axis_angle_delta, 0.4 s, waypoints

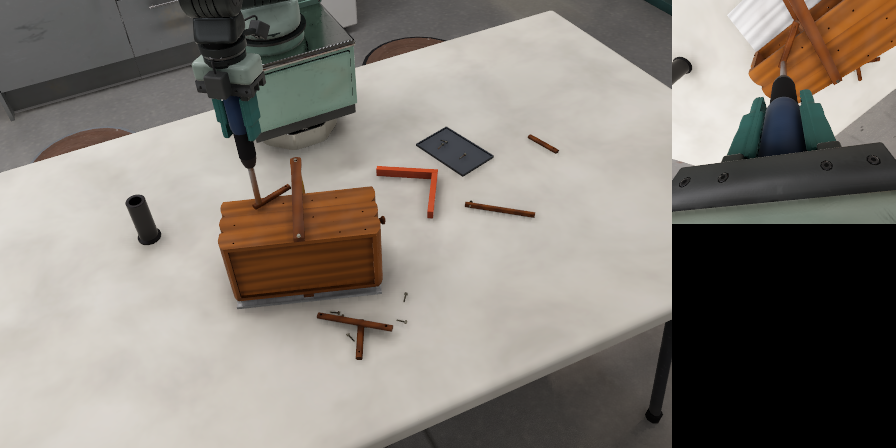R 392 -198 316, 9 -2 -100, 68 73 5, 34. Camera 1240 -337 920, -67 22 -70, 39 92 -8

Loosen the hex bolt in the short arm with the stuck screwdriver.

position: -0.1 0.1 0.0; rotation: 0.41 -0.91 0.00 0.7; gripper: 0.0
